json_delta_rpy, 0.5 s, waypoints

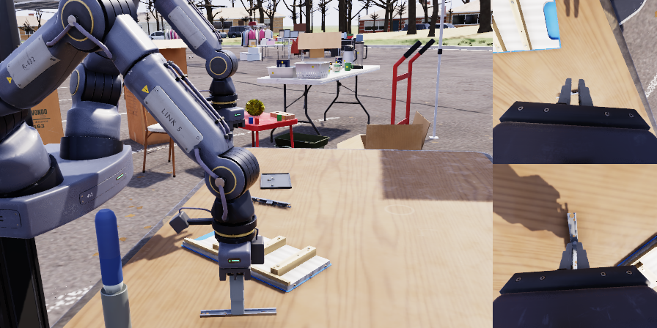R 560 -301 803, -1 0 -100, -21 98 0, 7. L 422 170 932, -1 0 -100, -76 64 0, 12. Base. Camera 738 -965 1231, -22 94 -27, 98 22 -4

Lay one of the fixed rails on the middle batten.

{"right": {"position": {"x": -2.4, "y": 57.6, "z": 39.1}, "rotation": {"roll": -0.1, "pitch": -0.1, "yaw": -30.6}, "grip": 0.00}, "left": {"position": {"x": 0.0, "y": 0.9, "z": -0.1}, "rotation": {"roll": -0.3, "pitch": -0.1, "yaw": 0.2}}, "base": {"forward": -0.3, "left": 0.0, "turn_left": 0.0}}
